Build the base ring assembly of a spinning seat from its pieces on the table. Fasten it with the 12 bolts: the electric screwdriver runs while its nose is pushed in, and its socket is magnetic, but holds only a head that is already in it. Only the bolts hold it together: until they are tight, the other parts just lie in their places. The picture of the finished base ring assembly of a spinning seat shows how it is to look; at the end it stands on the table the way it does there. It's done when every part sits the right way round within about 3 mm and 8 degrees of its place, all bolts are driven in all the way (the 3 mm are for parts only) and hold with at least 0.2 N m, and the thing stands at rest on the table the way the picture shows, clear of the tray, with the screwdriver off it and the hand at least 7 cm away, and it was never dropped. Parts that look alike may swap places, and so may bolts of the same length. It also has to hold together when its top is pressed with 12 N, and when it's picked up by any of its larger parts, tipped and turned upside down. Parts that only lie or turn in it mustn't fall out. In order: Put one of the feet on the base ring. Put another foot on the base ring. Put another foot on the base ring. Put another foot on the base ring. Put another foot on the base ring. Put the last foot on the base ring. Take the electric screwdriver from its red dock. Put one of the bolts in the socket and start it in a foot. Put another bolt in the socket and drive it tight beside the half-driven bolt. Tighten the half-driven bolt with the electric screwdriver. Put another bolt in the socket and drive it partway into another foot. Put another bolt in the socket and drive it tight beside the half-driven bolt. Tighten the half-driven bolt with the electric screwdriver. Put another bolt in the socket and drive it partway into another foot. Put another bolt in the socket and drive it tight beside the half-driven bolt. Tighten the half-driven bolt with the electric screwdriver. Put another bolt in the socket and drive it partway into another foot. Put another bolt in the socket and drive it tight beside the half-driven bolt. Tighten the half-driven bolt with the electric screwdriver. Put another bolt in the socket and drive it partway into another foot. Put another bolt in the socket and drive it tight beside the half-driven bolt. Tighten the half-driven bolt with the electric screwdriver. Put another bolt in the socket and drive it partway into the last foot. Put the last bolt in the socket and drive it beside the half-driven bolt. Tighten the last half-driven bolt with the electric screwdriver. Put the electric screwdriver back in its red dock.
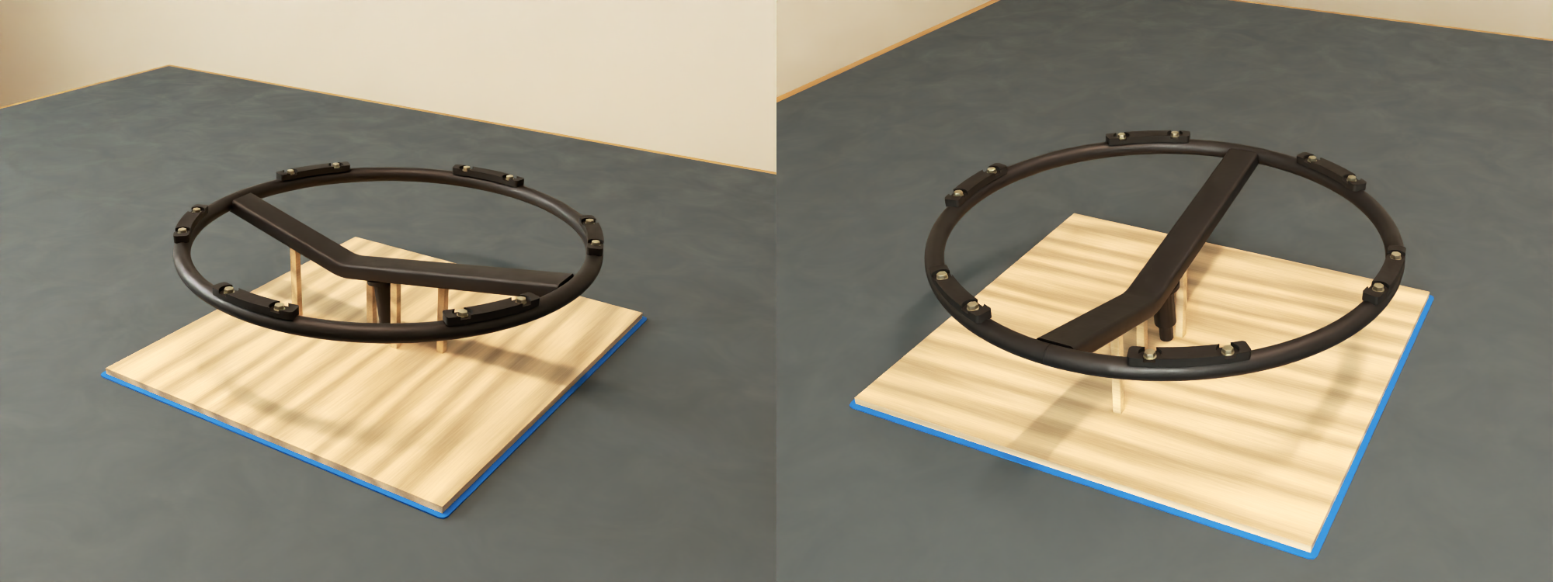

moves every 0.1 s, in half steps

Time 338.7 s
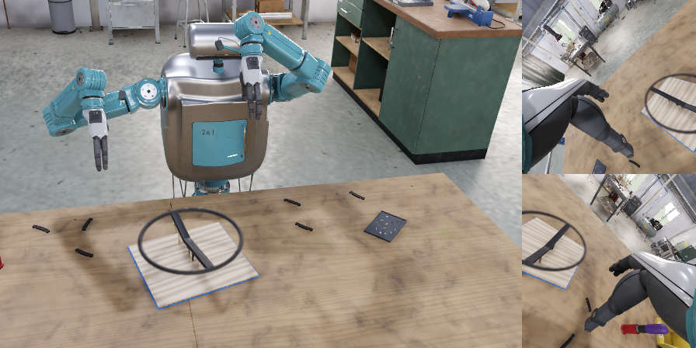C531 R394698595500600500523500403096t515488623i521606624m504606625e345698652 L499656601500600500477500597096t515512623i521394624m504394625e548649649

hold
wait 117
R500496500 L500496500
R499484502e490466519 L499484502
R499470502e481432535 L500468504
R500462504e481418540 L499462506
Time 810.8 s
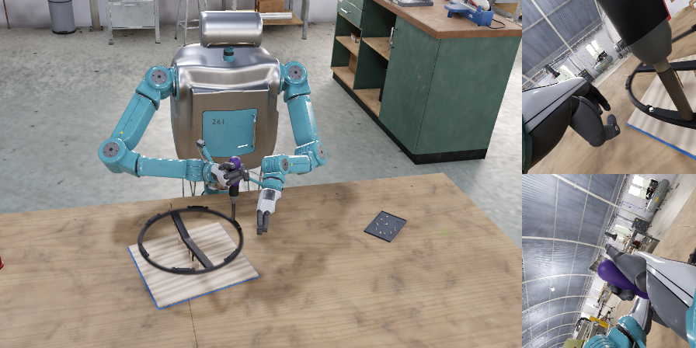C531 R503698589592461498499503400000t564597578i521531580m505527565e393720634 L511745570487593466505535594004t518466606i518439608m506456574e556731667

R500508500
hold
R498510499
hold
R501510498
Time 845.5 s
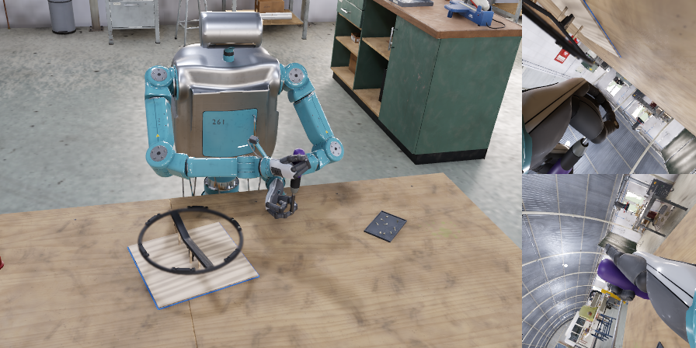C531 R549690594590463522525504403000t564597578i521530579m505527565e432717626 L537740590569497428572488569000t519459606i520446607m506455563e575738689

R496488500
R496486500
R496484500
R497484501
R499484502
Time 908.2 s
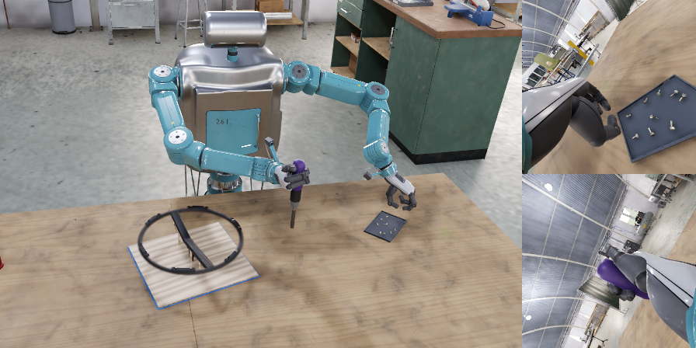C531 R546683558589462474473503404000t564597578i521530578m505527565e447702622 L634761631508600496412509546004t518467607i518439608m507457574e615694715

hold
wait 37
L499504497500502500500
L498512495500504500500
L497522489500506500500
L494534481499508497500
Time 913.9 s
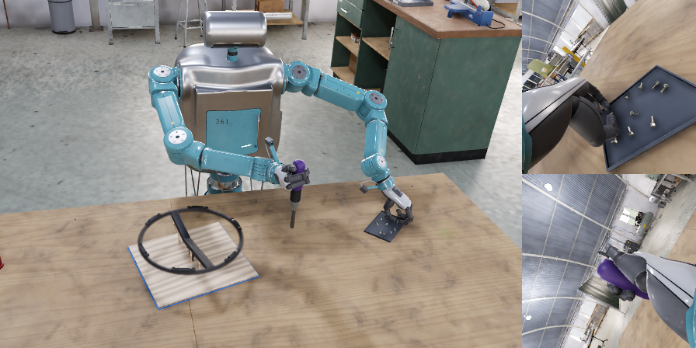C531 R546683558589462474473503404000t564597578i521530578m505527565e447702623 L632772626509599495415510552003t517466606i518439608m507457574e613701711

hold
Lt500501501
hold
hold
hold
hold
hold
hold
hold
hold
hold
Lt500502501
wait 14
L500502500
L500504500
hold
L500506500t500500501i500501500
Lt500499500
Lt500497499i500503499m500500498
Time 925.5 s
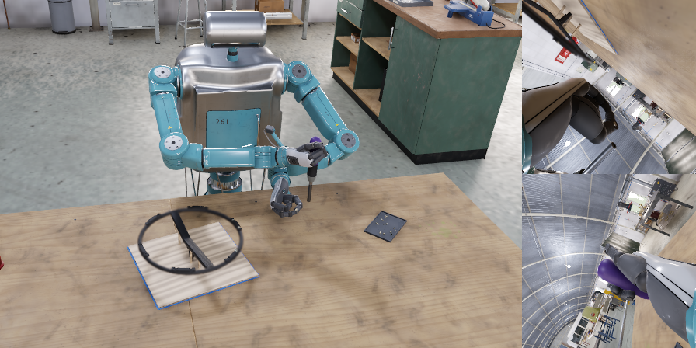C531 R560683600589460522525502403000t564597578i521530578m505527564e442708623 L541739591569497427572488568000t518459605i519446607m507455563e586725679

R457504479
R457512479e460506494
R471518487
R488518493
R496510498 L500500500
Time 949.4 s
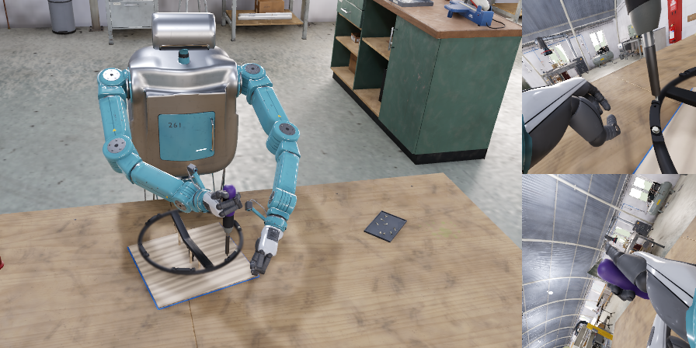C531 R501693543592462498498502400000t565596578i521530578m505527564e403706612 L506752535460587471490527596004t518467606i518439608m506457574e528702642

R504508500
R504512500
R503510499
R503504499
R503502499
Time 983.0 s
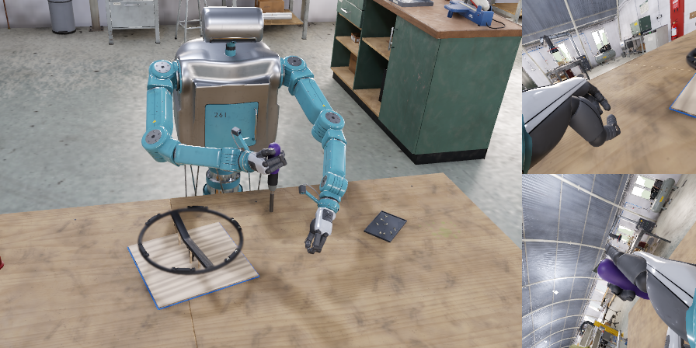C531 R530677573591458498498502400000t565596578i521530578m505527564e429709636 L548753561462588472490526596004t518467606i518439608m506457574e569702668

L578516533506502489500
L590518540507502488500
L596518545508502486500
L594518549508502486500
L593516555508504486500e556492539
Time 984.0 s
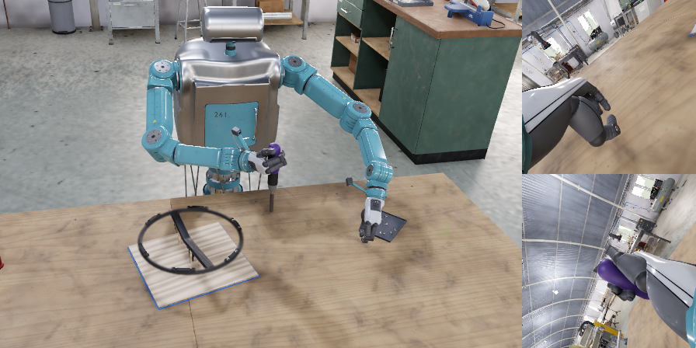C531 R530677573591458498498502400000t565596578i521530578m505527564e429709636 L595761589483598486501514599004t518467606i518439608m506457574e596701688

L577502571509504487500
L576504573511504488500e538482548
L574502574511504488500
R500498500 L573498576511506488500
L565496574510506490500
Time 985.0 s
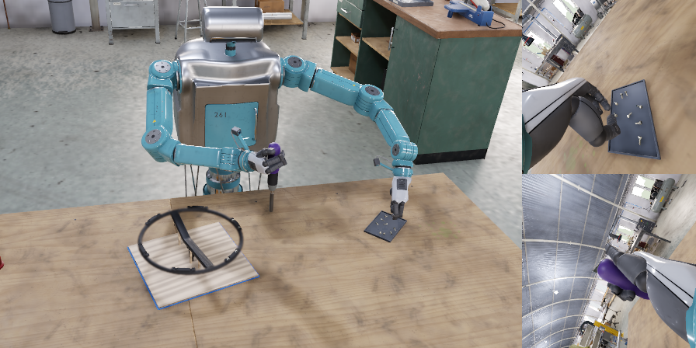C531 R530677573591458498498501400000t565596578i521530578m505527564e429709636 L625761622500600502508498600004t518467606i518439608m506457574e610695711

hold
hold
hold
hold
hold
hold
hold
hold
hold
hold
L501500503
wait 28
L498502499
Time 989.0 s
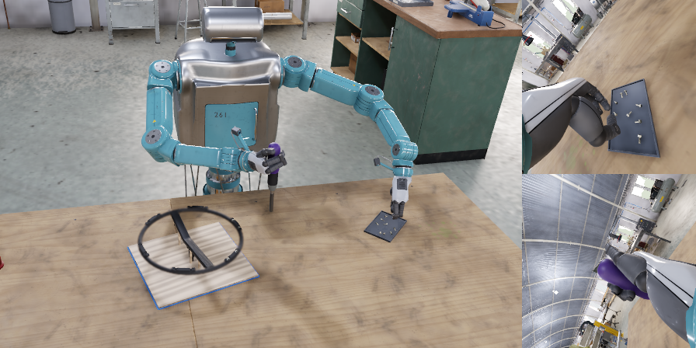C531 R530677573591458498498502400000t565596578i521530578m505527564e429709636 L626761622500600502508498600004t518467606i518439608m506457574e610695711

L494508499
L487520500500498500500
L479532500503498499500
L477538501503496499500
L483536502
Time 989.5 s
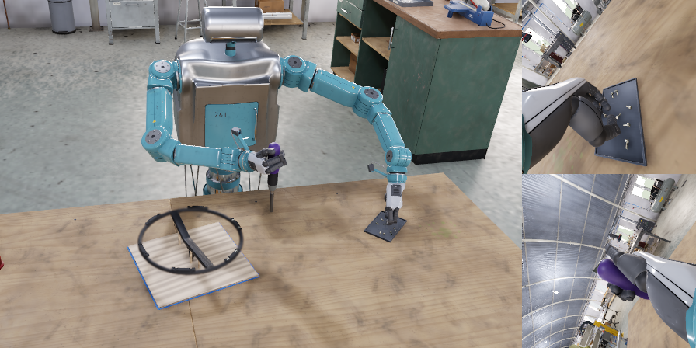C531 R530677573591458498498502400000t565596578i521530578m505527564e429709636 L621768622501600503506497600004t518467606i518439608m506457574e609697711

L490530501
L496522500
L498514499
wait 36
L500502500
hold
L499504502
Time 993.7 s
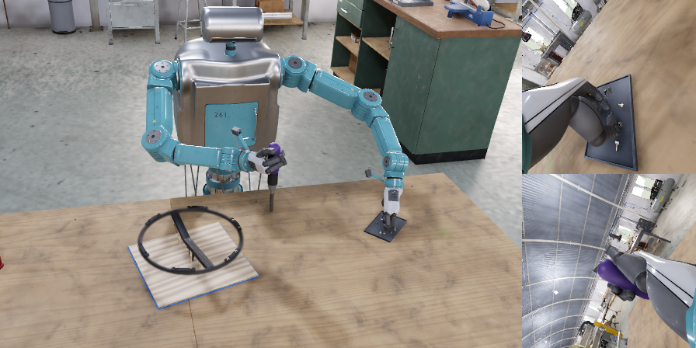C531 R530676573591458498498502400000t565596578i521530578m505527564e429709636 L620772622501600503506497600004t518467606i518439607m506457574e608699710

Lt500498500i500502501
L499504502t500498499i500501500m500500499
Lt500496498i500503499m500500497
Li500503498
Lm500500497
L500504500i500502500m500500497
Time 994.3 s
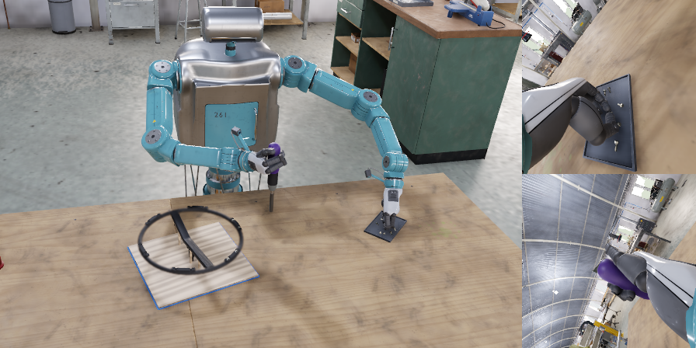C531 R530677573591458498498502400000t565596578i521530578m505527564e429709636 L620773622501600503506497600000t518462604i519443605m506457571e608699710

Li500500501m500500497
Lt500499500i500501501m500500497
Lt500498500m500500497
Li500501500m500500497
Li500502500m500500497
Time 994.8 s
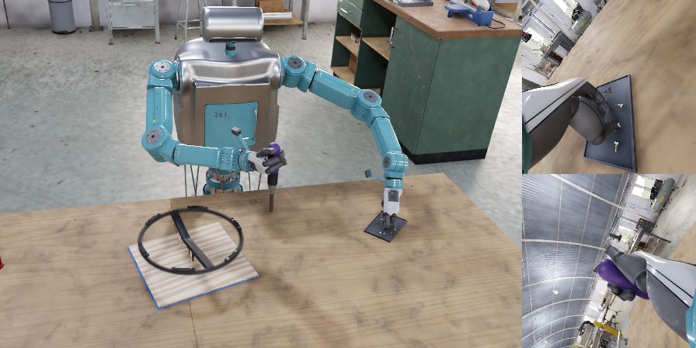C531 R530677573591458498498502400000t565596578i521530578m505527564e429709636 L620773622501600503506497600000t518461604i519444606m507457566e608699710

Lt500499500m500500497
Li500500501m500499498
Lt500498500i500501501
hold
hold
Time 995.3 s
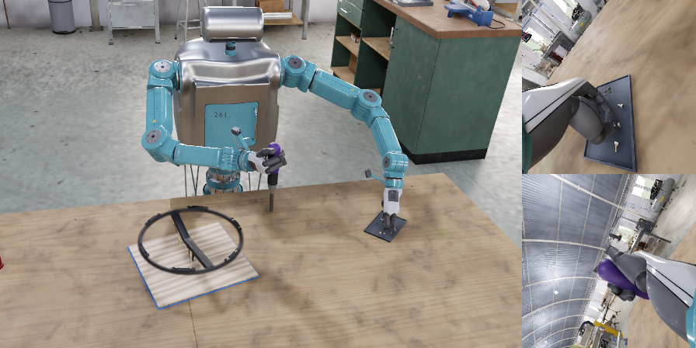C531 R530676573591458498498501400000t565596578i521530578m505527564e429709636 L620772622501600503506497600000t518460605i519446606m507456563e608699710

Lt500498499i500502500m500499499
hold
hold
hold
hold
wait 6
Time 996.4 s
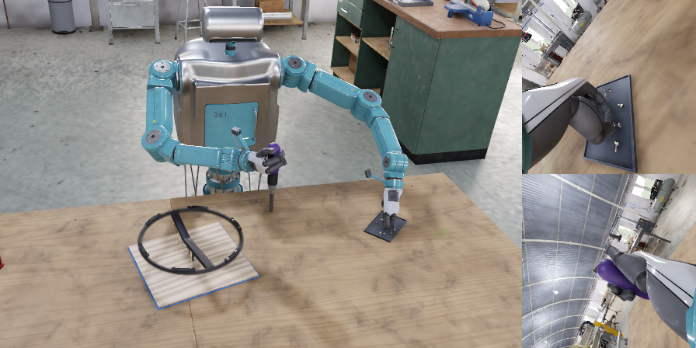C531 R530676573591458498498502400000t565596578i521530578m505527564e429709636 L620772622501600503506497600000t518460605i519446606m506455562e608699710

Le476574514
hold
L509500509t500497499i500502499
L509488509
L502474501
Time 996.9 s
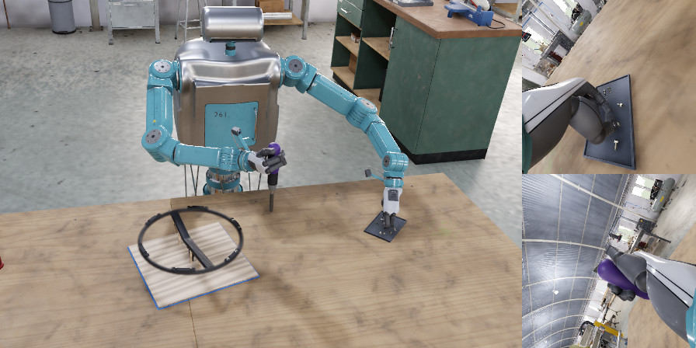C531 R530677573591458498498502400000t565596578i521530578m505527564e429709636 L620772622501600503506497600000t518459605i519446607m506455562e606708712

L496460495499500497500i500503499
L489452494498502495500
L477442492495506488500
R502496501 L464432487492510482500i501503498
R504486502 L450426484489512474500
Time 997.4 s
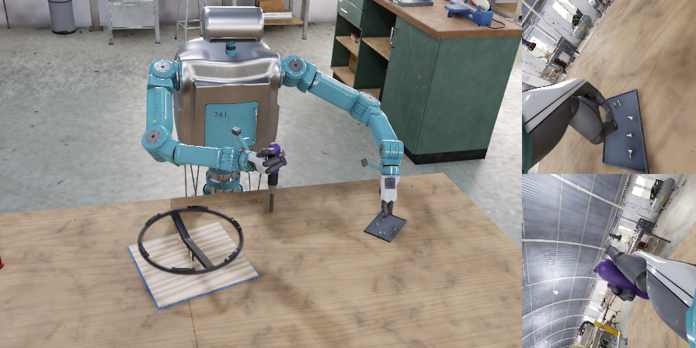C531 R530676573591458498498502400000t565596578i521530578m505527564e429709636 L616758620509600499510500600000t518459605i519446607m506455562e608703715

R508468507498498499500 L440426481488514471500
R514444512496494498500 L436426479487514470500
R520424518496494498500 L438430480488514468500
R524406522496492498500 L437434482486516467500
R528396524496492498500 L435440481485516469500
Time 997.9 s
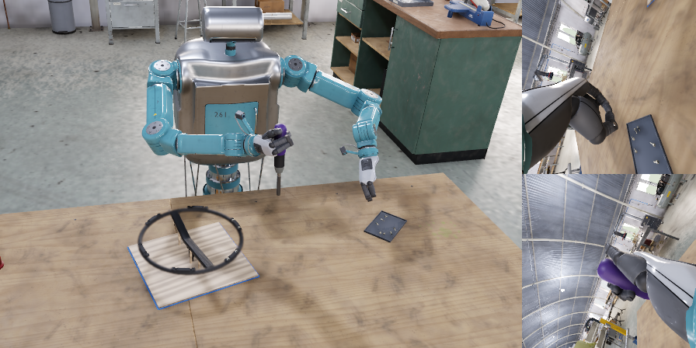C531 R534660577590456503503499400000t565596578i521530578m505527564e430699633 L601739614537592485524506597000t518459605i519446607m506455562e609700714

R530394525496492500500 L437446482487516470500
R531396526496490500500 L439452483488514468500
R532398529496490500500 L438460480486514467500
R538408534496488500500 L438468480486514467500t501497499
R547430539497488501500 L438476480488516468500e483508464
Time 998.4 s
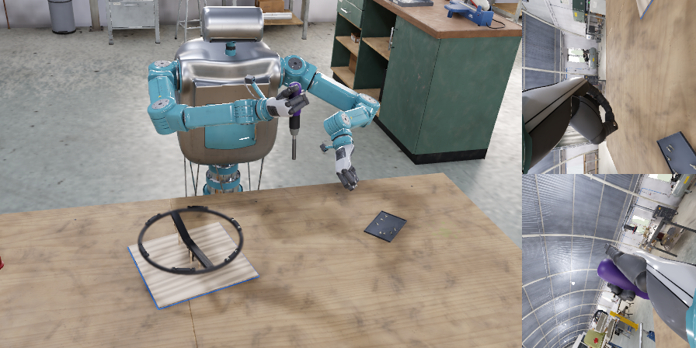C531 R543633585588455513512495401000t565596578i521530578m505527564e436679631 L585726608558575468539509592000t518459605i519446607m506455562e606702705

R553464540501488503500 L438484480488516468500
R556506539502488505500 L440494481486516467500
R552542537502488505500 L440500481486514467500
R546574529502492505500 L442508482488514468500
R537594520503496504500 L442514482488514468500
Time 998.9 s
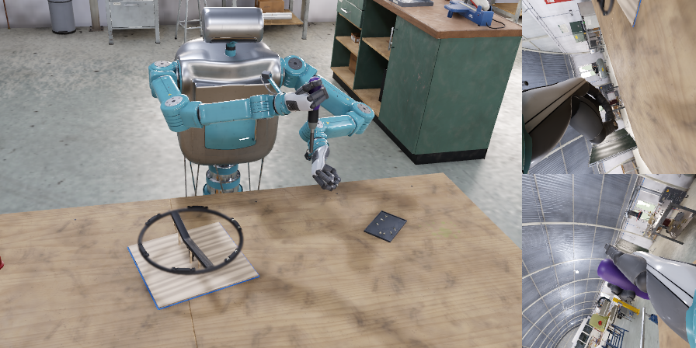C531 R557638596588457522523496403000t565596578i521530578m505527564e446681633 L570723602572550452553506584000t518459605i519446607m506455562e599707696

R533604515503498504500e523578517 L442520482486516467500i500504498
R528606515503498504500e518568517 L439526483485516469500
R523606512503498504500e513558518 L439532483485516469500
R519604510504498505500e508544515 L442538482486516467500
R515600510e504526509 L444542481486516467500
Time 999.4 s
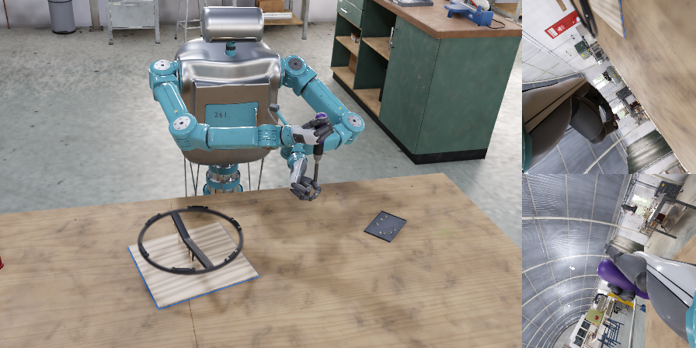C531 R563666599588459522524500403000t565596578i521530578m505527564e450698638 L554730596574521436565498576000t518459606i519447607m507455562e590715690

R509588509503500504500e499512502 L448544483488514468500
R500568509e494504499 L454540484489512474500
R493548508e490500497 L461532488491510479500
R492528507 L473522492492508485500
R494514503e491496495 L484514496496506491500
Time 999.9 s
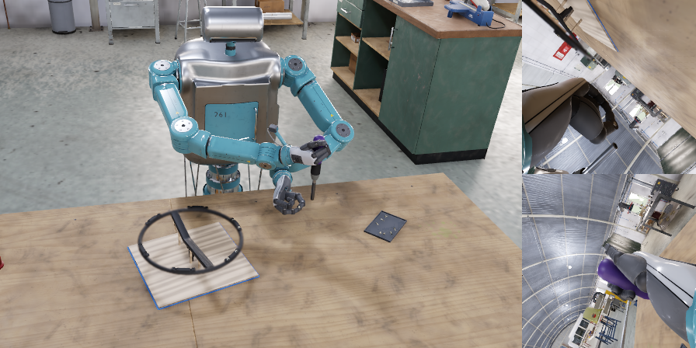C531 R563683602589459522524502403000t565596578i521530578m505527564e449701638 L543738592570498428571489569000t518459606i519447607m507455562e582721687

L495506497
R500498500
hold
hold
Lt500498499
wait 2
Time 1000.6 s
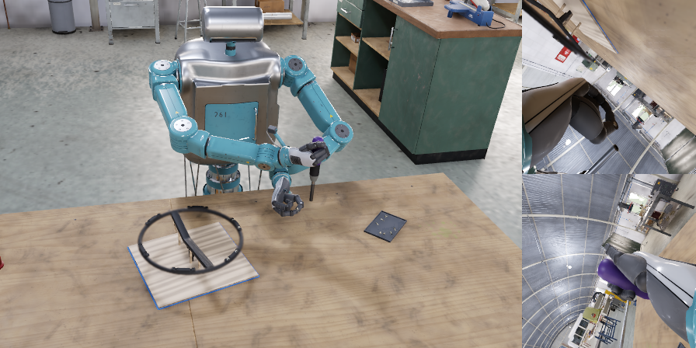C531 R563683602589460522525502403000t565596578i521530578m505527564e448700637 L542739592569497427572489569000t518459606i519447607m507455562e581721687

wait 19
Li501504497
R498498499
R484498491
R467496485
R455502478
R452508479e457498486
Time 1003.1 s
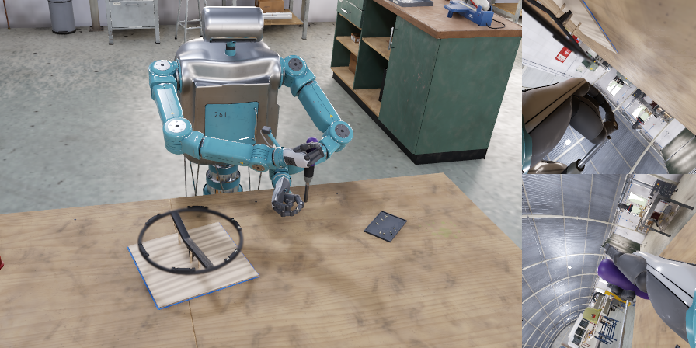C531 R557683599589460522524502403000t565596578i521530578m505527564e443701636 L542739592569497427572489569000t518459606i519447607m507455562e581721687

R466516484
R484516491
R496510498
hold
hold
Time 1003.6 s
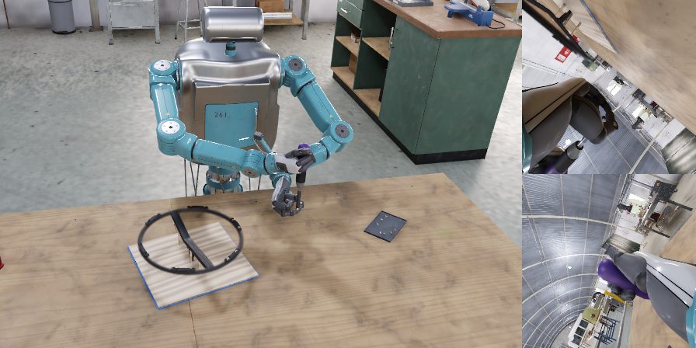C531 R552687596589460522525502403000t565596578i521530578m505527564e439701635 L542739592569497427572489569000t518459606i519447607m507455562e581721687

hold
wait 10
R503500499
R504502497
R504506497 Lt499498500
R503510499
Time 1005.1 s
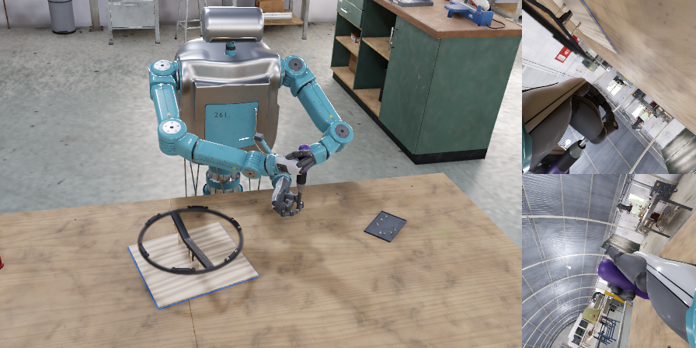C531 R553687596589460522525502403000t565596578i521530578m505527564e440701635 L542739592569497427572489569000t518460606i519447607m507455562e581721687

R504516500
R504518500
R504518502
R502516501
R500508500 Lt500497498i500501501m500500501
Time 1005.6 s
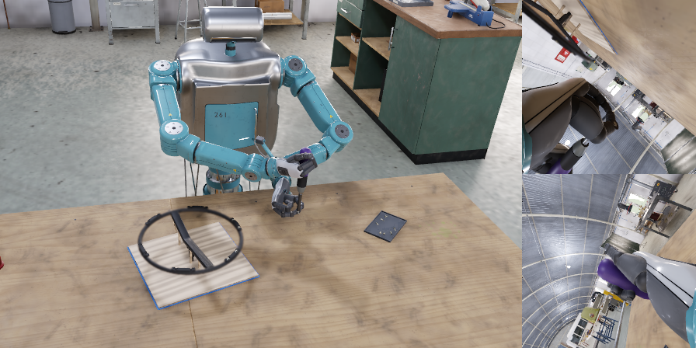C531 R554690596589461522525501403000t565596578i521530578m505527564e441702635 L542740592569497427572488569000t518460607i520448606m507455562e581722687

R497498501 Lm500501502
R496492503 Lt500496498i500501500
R495490502 Li500502499
R496488500
R498486499 Lt500496498m500499499
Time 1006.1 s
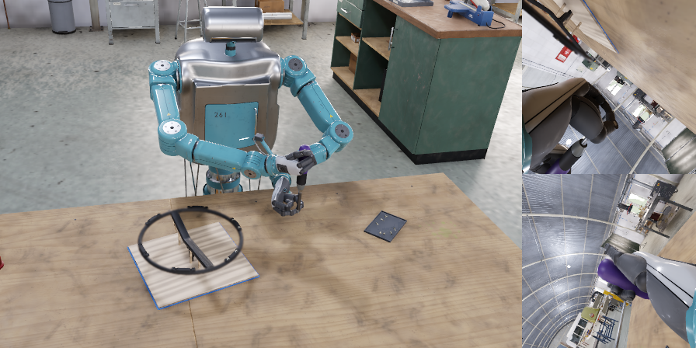C531 R553688596589461522525501403000t565596578i521530578m505527564e440702635 L542738591569496427572489569000t518459606i519448606m507456564e581721687

R500486500
R500486500
R498488499
hold
hold
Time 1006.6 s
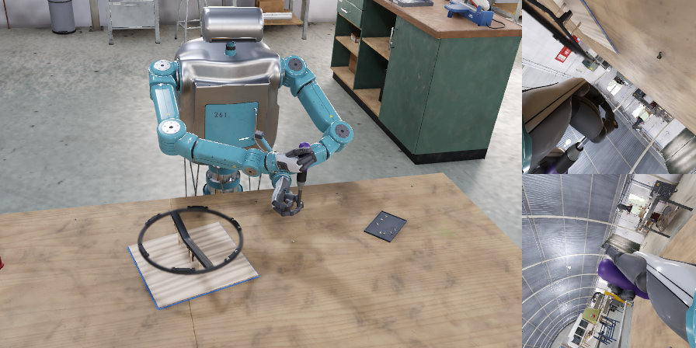C531 R553685596589460522525502403000t565596578i521530578m505527564e439701635 L542739591569497427572489569000t518458606i519448607m507455563e581721687

L500500500
L500498500m500500499
hold
hold
hold
